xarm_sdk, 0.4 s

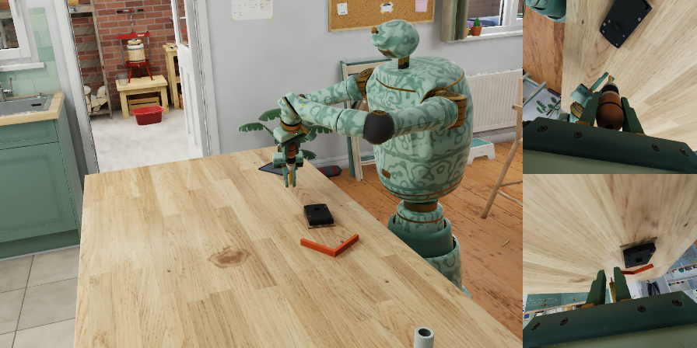R 510 -69 847, 19 71 -68, -97 26 0, 15. L 531 7 993, -11 -43 -90, 95 20 -22, 34. Base. Camera 1096 1550 1566, -26 -89 -37, -95 31 -6
right.set_servo_cartesian([509.8, -68.7, 847.4, -179.8, 47.1, -105.0])
right.set_gripper_position(117)
left.set_servo_cartesian([531.4, 6.6, 992.5, -166.5, 22.8, 107.4])
left.set_gripper_position(266)
base.move(0.0, 0.0, 0.0)

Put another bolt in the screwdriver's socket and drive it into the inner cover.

right.set_servo_cartesian([509.3, -69.6, 848.4, -179.7, 47.1, -105.0])
left.set_servo_cartesian([532.2, 7.7, 996.6, -166.4, 22.9, 107.4])
left.set_gripper_position(2)
base.move(0.0, -0.2, 0.0)
